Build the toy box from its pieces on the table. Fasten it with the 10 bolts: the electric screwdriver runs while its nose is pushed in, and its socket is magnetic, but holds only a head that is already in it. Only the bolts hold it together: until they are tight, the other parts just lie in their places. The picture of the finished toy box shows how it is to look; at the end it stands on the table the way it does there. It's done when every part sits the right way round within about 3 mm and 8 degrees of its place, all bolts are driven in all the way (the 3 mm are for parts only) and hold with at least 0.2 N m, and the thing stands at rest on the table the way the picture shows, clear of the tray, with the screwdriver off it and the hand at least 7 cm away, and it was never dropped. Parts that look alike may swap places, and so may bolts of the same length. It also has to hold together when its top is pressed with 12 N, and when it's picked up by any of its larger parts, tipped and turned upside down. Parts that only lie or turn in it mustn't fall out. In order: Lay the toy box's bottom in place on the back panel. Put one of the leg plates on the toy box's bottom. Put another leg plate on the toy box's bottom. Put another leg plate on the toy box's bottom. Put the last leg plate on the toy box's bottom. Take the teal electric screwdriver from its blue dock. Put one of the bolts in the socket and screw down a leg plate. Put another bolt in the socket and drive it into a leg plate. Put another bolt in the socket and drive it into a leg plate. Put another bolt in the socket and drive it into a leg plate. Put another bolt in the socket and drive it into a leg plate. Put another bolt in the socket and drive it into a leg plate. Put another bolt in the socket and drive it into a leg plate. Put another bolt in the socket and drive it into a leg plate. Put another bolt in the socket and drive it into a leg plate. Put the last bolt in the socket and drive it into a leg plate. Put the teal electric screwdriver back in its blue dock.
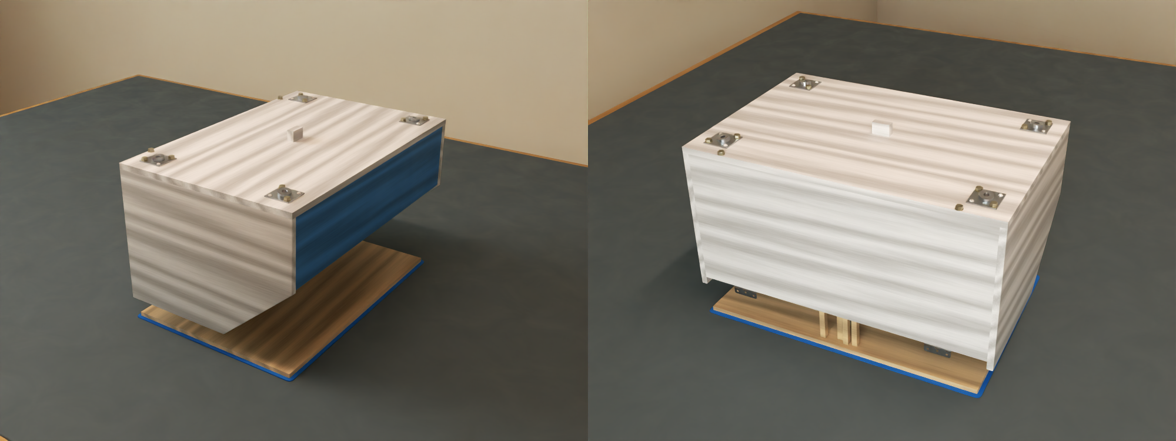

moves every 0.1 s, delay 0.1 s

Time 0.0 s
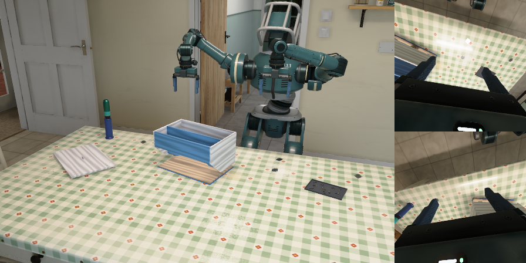C520 R487612711500600500593500465110e497551786 L589599643499600500594501466110e658568654

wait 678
R500497500 L500497500
R500491500e500491500 L500491500e500491500
R500484500e500483500 L500484500e500483500
R500478500e499476500 L500478500e501477499
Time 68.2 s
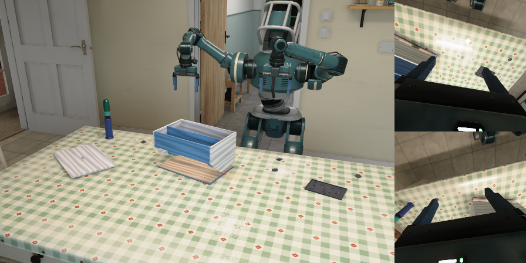C520 R487608711500600500593500465110e498547786 L588595643499600500594501466110e658564654

R500474500e499473500 L500474500e500473500
R500469500e499468500 L500469500e500469499
R500467500e498466500 L500467500e500467499
R500467500e496465500 L500468500e501466497
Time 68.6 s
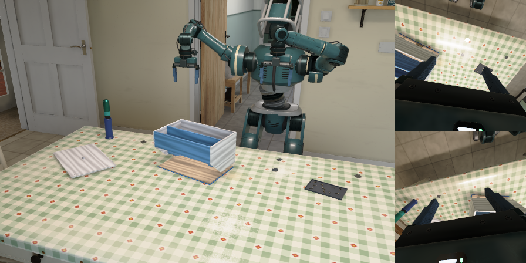C520 R487596711500600500593500464110e499535785 L589582643499600500594501466110e658552655

R500469500e494464501 L500469500e501467496
R500473500e493466501 L500472500e501471494
R500478500e491470501 L500477500e501475493
R500484500e490476501 L500484500e502481492
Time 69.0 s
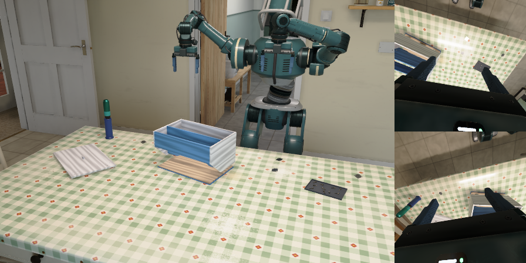C520 R487583711500600500594500465110e500524785 L589570643499600500594501466110e658540656

R500491500e490484502 L500491500e502488493
Re492492501
R500500500
hold
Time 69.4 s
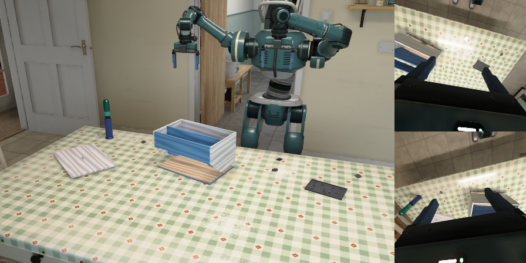C520 R487581711500600500593500465110e497520786 L589568643499600500594500466110e659536654

hold
hold
hold
hold
B501497500
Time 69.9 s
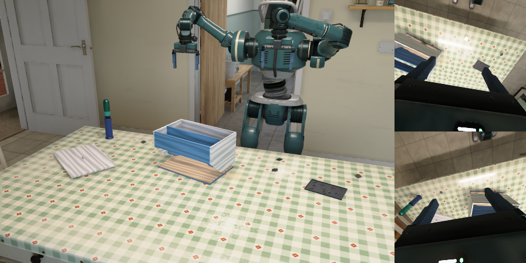C520 R487581711500600500594500465110e498520786 L589568643499600500594501466110e659536654

B503494500
B505490500
B506487500
B507484500
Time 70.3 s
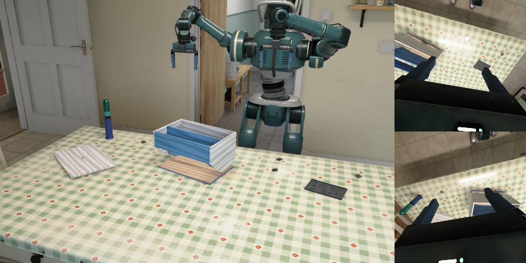C520 R484581711500600500593500465110e493520785 L585568643499600500594501466110e655536654

B508481500
B510478500
B511476500
L499500499 B512474500
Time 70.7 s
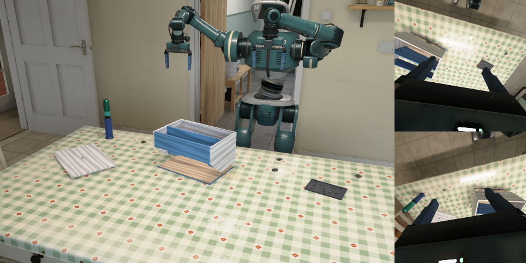C520 R475581710500600500593500465110e483520785 L576568642499600500594501466110e645536653

B513471501
B514469501
B515467500
B516465500
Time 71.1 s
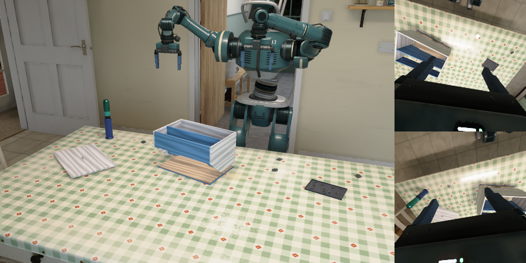C520 R461581709500600500594500465110e469520783 L562568641499600500594501466110e630536652

B517463500
B517462500
B517461500
B517461500
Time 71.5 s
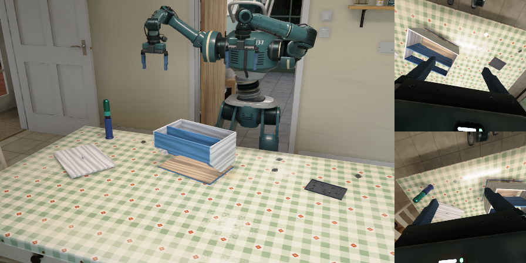C520 R443581708500600500594500465110e451520782 L545568640499600500594501466110e612536651

B518461500
B518460501
B518460501
B518460500
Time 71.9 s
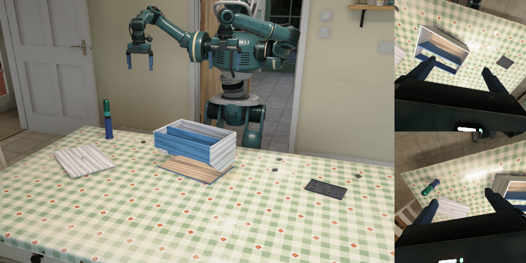C520 R425581706500600500594500465110e432520781 L526568638499600500594501466110e594536650

B518461500
B517463500
B517464500
B516465500
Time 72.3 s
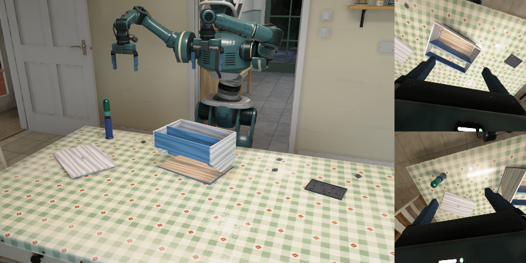C520 R406581705500600500594500465110e415520779 L508568637499600500594500466110e576536648

B515466500
B514468500
B513471501
B512473501
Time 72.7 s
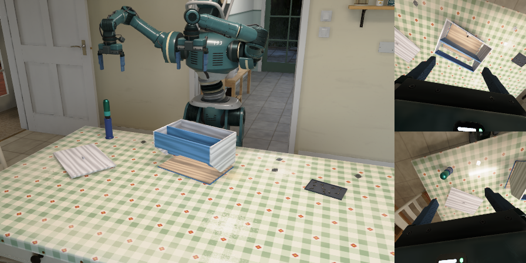C520 R391581704500600500594500465110e399520778 L492568636499600500594500466110e561536647

B511476500
B510478500
B509481500
B507484500
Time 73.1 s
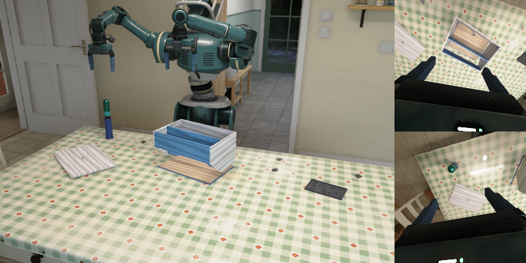C520 R380581703500600500594500465110e389520777 L481568635499600500594500467110e550536646

B506487500
B504490500
B503493500
hold
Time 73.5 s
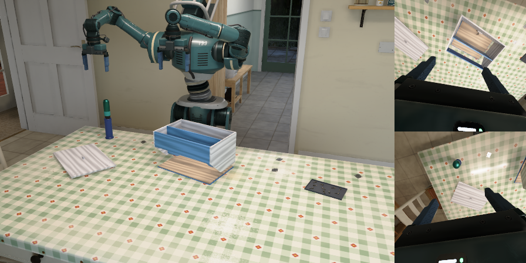C520 R374581702500600500594500465110e384520777 L476568634500600500594500467110e545536646

hold
hold
hold
hold
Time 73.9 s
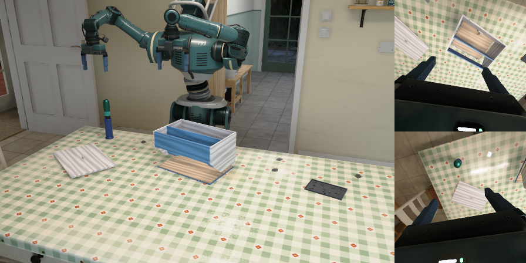C520 R374581702500600500594500465110e384520777 L476568634499600500594501467110e545536646

hold
hold
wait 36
R498501500499500500500
R494502500498501499500
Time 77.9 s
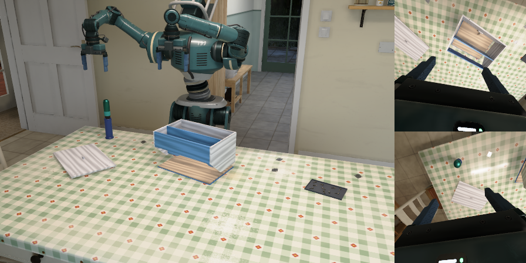C520 R374581702500600500594500465110e384520777 L475568634499600500594501467110e545536646

R488505501496501497500
R482508501494501495500e493516510
R476512501492501494500
R473518501490501494500
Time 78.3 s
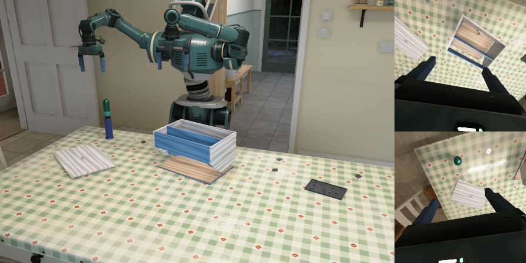C520 R368584703505600493593493464110e381527781 L475568634499600500594501467110e545536646

R471525501489501493500
R470531499489500493500
R471539496489499493500e489540504
R475547493489498493500e489546499
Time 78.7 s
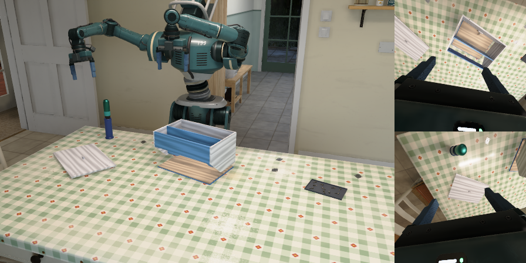C520 R355595703516596477591477466110e376543785 L475568635499600500594501467110e545536646

R481554487489496494500
R487559480490493495500
R495562473491491497500e491550477
R503563467492488499500e494545470
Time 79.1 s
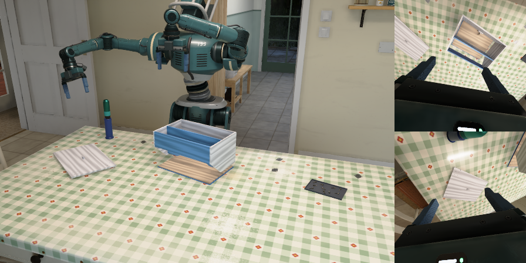C520 R348619696527589464591464478110e371565778 L475568635499600500594501467110e545536646

R510559460493486502500e496537462
R515555456495484504500e498534457
R518547454495482506500e501526454
R520539453495481508500e503520452
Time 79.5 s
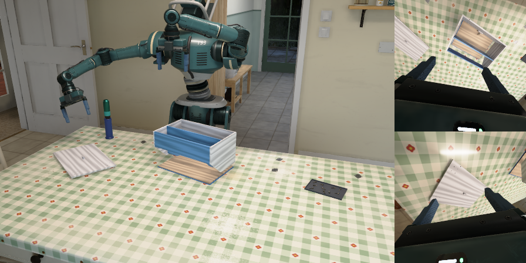C520 R353644679534587463594465502110e371580760 L475568634499600500594501467110e545536646

R519531454496481510500e506513452
R517523456497481512500e507507453
R514515459497482512500e508502457
R511509463497483512500e509499462
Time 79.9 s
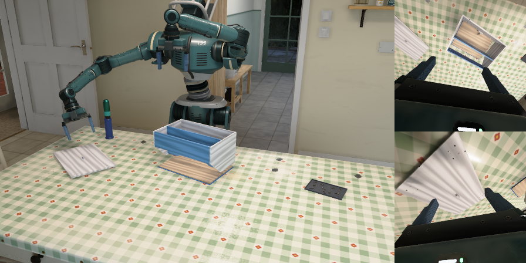C520 R361656659531589468593479531110e374584740 L475568634499600500594501467110e545536646

R508504468497485512500
R505500473498487511500e508494473
R503499479499490509500
R501498484499493507500
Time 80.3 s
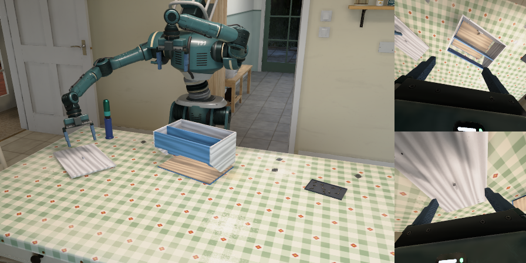C520 R364658646523593470586495551110e377582728 L475568634499600500594500467110e545536646

R501499492
R500499497499499501500
hold
hold
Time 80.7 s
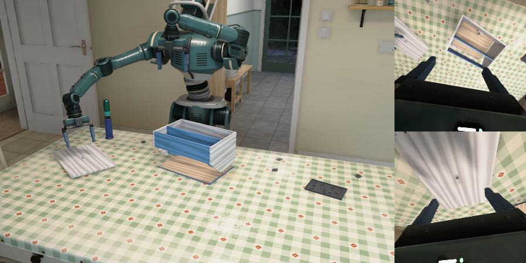C520 R364657643520593470583500555110e378582726 L475568634499600500594501467110e545536646

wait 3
R500500500500500500460
R500500500500500500460 L502498499
R500501500500500500460 L506495498e506492502
R501506500500500500460 L511490496e511486504
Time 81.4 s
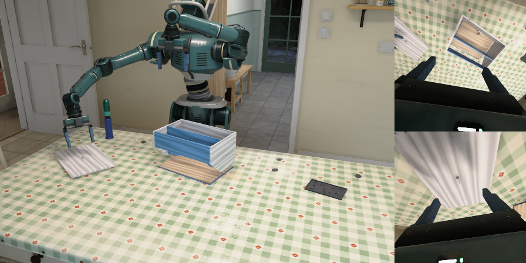C520 R364658643520593470583500555091e378582726 L476567634499600500594500467110e546535646

R501512501500500500460 L516486495e515483506
R500518501500500500460 L521481493e518479509
R500520500500500500461 L524478492e520476511
R500519500 L524478492e519477512
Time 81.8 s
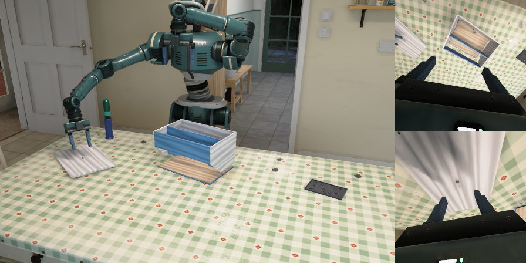C520 R364664643520593470583500555055e380586724 L485559631499600500594501467110e554526650

R500516500 L522481492
R500511500 L515486494e509490507
R499506499 L508492497
R499502499 L503496499
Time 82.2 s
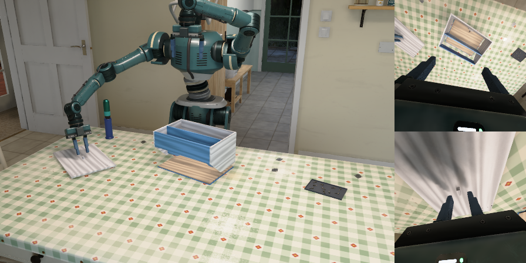C520 R364669643520593470583500556034e382589722 L492553629499600500594501467110e558521653

hold
hold
hold
R500500500
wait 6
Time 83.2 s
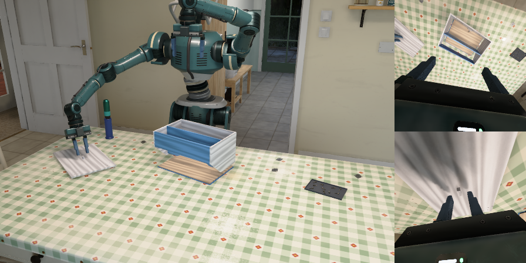C520 R364670643520593470583500555034e383589722 L492553629499600500594501467110e558521653

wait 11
R500503500
R501507500
R501509499500501500500
R500509500
R500507500
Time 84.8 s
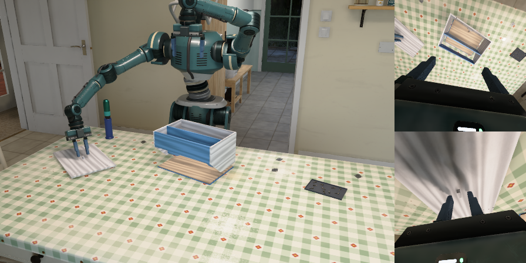C520 R364672643520593470584500555034e384591721 L492553629499600500594501467110e558521653

R500505500
hold
hold
R500500500500500500466
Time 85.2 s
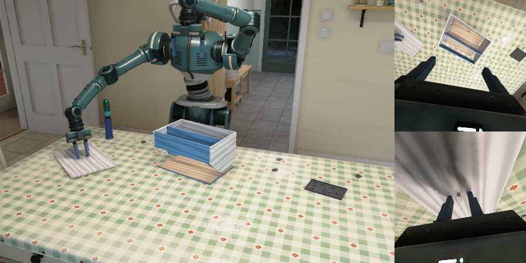C520 R365674643520593470584500555034e385592720 L492553629499600500594501467110e558521653

hold
hold
hold
hold
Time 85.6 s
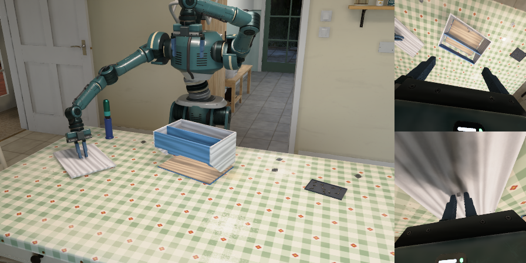C520 R365674643520593470584500555009e385592720 L492553629499600500594501467110e558521653

hold
hold
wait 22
R500499501
R500496501
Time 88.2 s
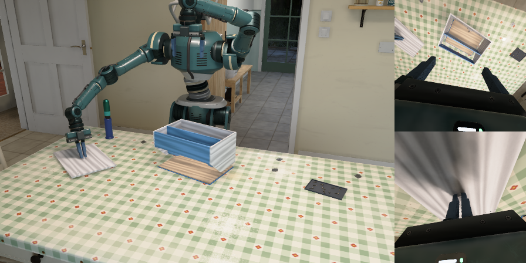C520 R365674643520593470584500555007e385592720 L492553629499600500594501467110e558521653

R499489500e494490503
R500481499
R503474499
R506470499500499500500
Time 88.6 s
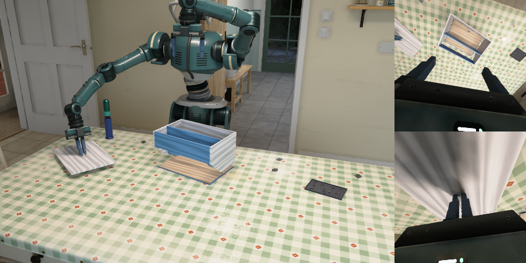C520 R365667643520593470584500555007e381587723 L492553629499600500594501467110e558521653

R511468498500498500500
R517467498
R522466497500498500500
R526465495500497500500
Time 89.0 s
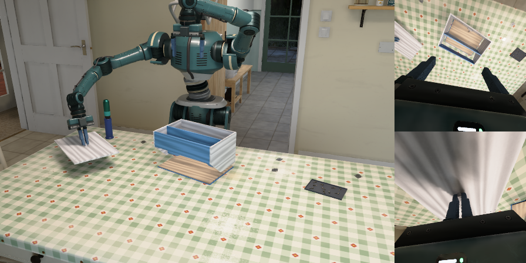C520 R372653642520594471582500557007e376579728 L492553629499600500594501467110e558521653

R531465494500497500500e495481503
R534466495500497499500
R534467495500496499500
R533467495500496500500
